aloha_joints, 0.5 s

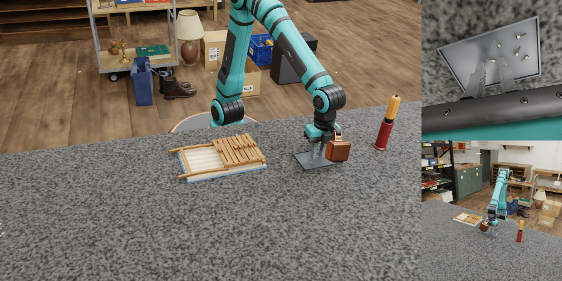R joints 3 6 112 0 61 16, 676 -33 23, 1 -1 -100, 32 95 0, 21. Base. Camera 1378 -929 855, -69 43 -58, 53 85 0
[0.053, 0.100, 1.961, 0.000, 1.059, 0.280, 0.19, 0.000, 0.000, 0.000]

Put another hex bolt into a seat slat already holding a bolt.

[0.020, 0.068, 1.965, -0.095, 1.022, 0.895, 0.16, 0.000, 0.000, 0.000]
